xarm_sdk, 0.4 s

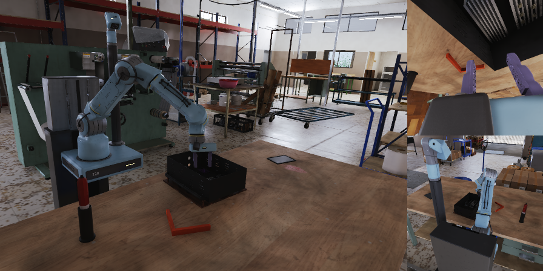R 627 186 152, 18 -12 -98, 51 86 -1, 48. Base. Camera 1336 -495 559, -68 68 -28, 70 71 4
arm.set_servo_cartesian([627.4, 186.4, 151.9, -179.5, 12.4, 149.1])
arm.set_gripper_position(565)
base.move(0.0, 0.0, 0.0)

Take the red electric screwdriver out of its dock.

arm.set_servo_cartesian([621.1, 133.6, 164.2, -179.7, 12.4, 132.1])
arm.set_gripper_position(563)
base.move(-0.1, 0.2, 0.0)
